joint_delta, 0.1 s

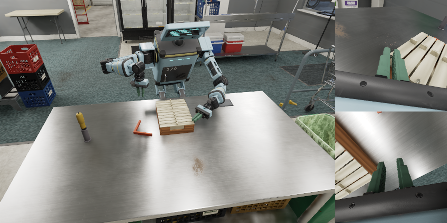R joints 115 76 -72 123 -85 101 -104, 409 -370 940, 1 -1 -100, -49 -87 0, 22. L joints 85 14 -59 66 -71 24 -61, 690 -61 858, 46 -87 -18, -88 -47 0, 6. Torso joints 356. Base. Camera 1619 -505 1681, -77 21 -60, 27 96 0

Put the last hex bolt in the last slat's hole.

L497498503497501501494494 B500500500
